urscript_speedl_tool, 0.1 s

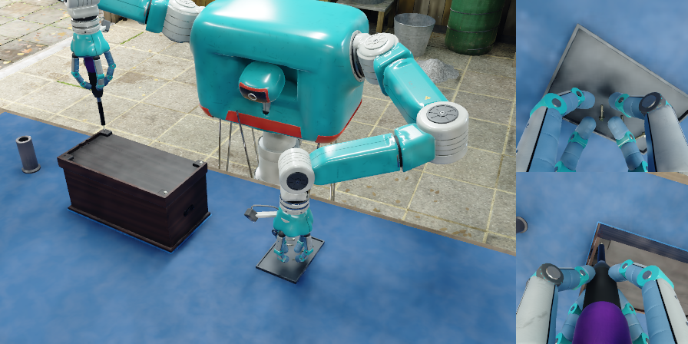R -376 555 1185, 0 100 0, 54 0 -84, 22, tips 0 -18 122, 18 0 122, 0 18 123, -18 0 122. L 76 812 886, 0 100 1, -73 0 68, 23, tips 0 18 123, 19 0 123, 0 -18 123, -18 0 123. Base. Camera 837, 0 56 83, 100 0 0

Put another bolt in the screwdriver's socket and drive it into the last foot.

speedl(in_tool([0.002, -0.001, 0.019, 0.00, 0.00, 0.00]), a=5) # right
rq_move(240) # right
set_thumb([0.000, 0.000, 0.000]) # right
set_index([0.000, 0.000, 0.000]) # right
set_middle([0.000, 0.000, 0.000]) # right
set_ring([0.000, 0.000, 0.000]) # right
speedl(in_tool([0.004, 0.001, 0.030, 0.00, 0.00, 0.00]), a=5) # left
rq_move(208) # left
set_thumb([0.000, 0.000, 0.000]) # left
set_index([0.000, 0.000, 0.000]) # left
set_middle([0.000, 0.000, 0.000]) # left
set_ring([0.000, 0.000, 0.000]) # left
set_base([0.000, 0.000, 0.00])
